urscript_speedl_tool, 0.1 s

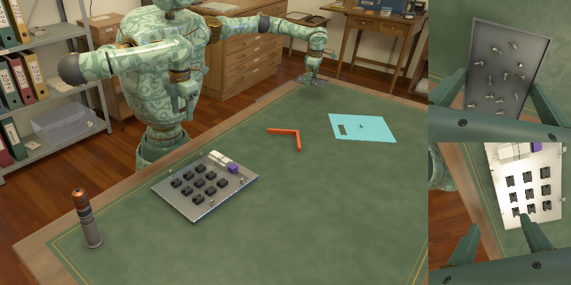R -106 525 933, 0 100 0, 70 0 -71, 60. L 481 674 1534, 0 100 0, -53 0 -85, 96. Base. Camera 775, 0 57 82, 100 1 0

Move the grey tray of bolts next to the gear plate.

speedl(in_tool([0.000, 0.000, 0.000, 0.00, 0.00, 0.00]), a=5) # right
rq_move(116) # right
speedl(in_tool([-0.037, 0.209, -0.004, 0.00, 0.00, 0.00]), a=5) # left
rq_move(57) # left
set_base([0.000, 0.000, 0.00])
